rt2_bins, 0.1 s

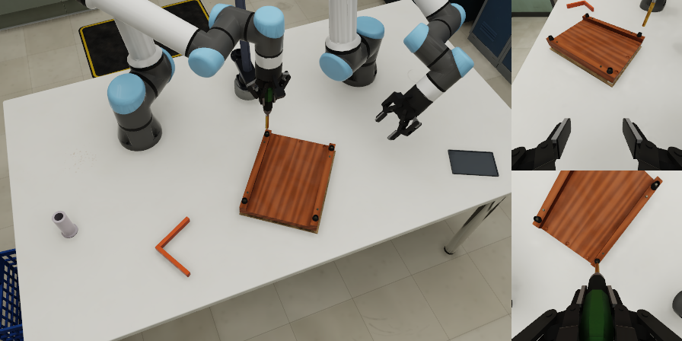R 253 -26 232, -1 1 -100, 0 -100 -1, 28. L 419 310 138, 0 -64 -77, -100 0 0, 71. Camera 1102 -385 1228, -52 19 -83, 35 94 0

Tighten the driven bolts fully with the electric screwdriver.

0 128 128 128 128 128 128 255 128 128 128 128 128 128 44
